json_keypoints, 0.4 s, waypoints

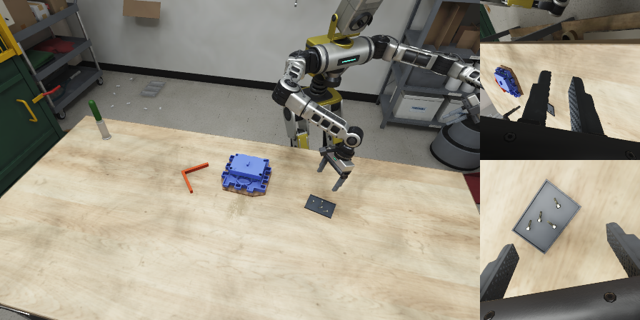R 506 -321 137, -1 -26 -97, -100 2 0, 95. L 493 271 245, -41 -56 -72, 74 25 -62, 21. Base. Camera 1055 -922 983, -65 27 -71, 38 92 0
{"right": {"points": [507.2, -290.3, 252.9, 563.4, -322.4, 136.6, 448.3, -319.6, 137.2]}, "left": {"points": [542.0, 338.7, 331.7, 508.3, 276.4, 232.8, 477.9, 266.1, 258.0]}, "base": [0.0, 0.0, 0.000]}

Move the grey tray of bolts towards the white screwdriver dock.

{"right": {"points": [516.9, -295.8, 254.3, 568.9, -297.5, 131.8, 463.8, -343.4, 141.8]}, "left": {"points": [542.1, 338.8, 331.7, 508.3, 276.5, 232.8, 478.0, 266.2, 258.0]}}
